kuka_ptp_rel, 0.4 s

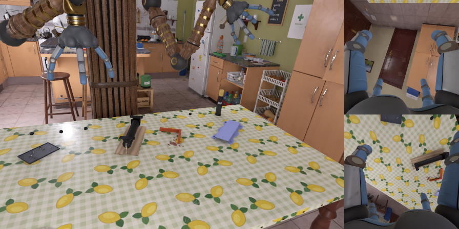R joints 42 63 -67 101 66 -116 -42, 694 -227 1167, -1 0 -100, 0 100 0, 195, tips 0 -110 179, 146 0 158, 0 109 179, -146 0 158. L joints 15 38 16 127 -37 -107 -23, 585 668 1363, 36 73 -58, -61 -29 -74, 195, tips 0 110 179, 110 0 179, 0 -110 179, -110 0 179. Torso joints 498. Base. Camera 1577 -232 1394, -83 37 -42, 38 92 6

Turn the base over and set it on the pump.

R: PTP_REL {A1 -0.04, A2 0.07, A3 0.07, A4 -0.03, A5 0.07, A6 -0.05, A7 0.01}
L: PTP_REL {A1 10.37, A2 -4.50, A3 -12.83, A4 0.77, A5 10.03, A6 1.38, A7 7.42}
SET_torso({t1 -1.0})
